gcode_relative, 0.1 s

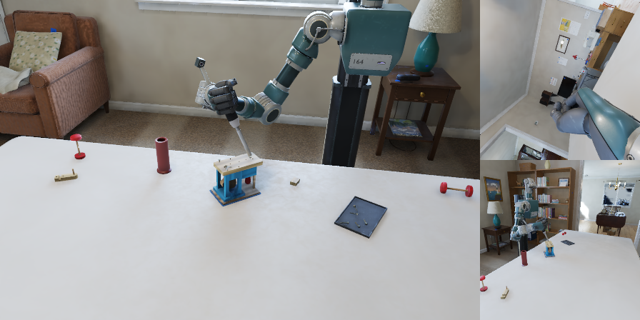R 503 -368 316, 32 87 38, 94 -35 -1, 0, tips 36 65 102, 20 41 65, 5 39 66, -9 33 65, -23 32 65. Base. Camera 1442 -235 662, -85 -12 -51, -15 99 1

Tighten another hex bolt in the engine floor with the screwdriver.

G91 G1 X0.0 Y0.1 Z1.4
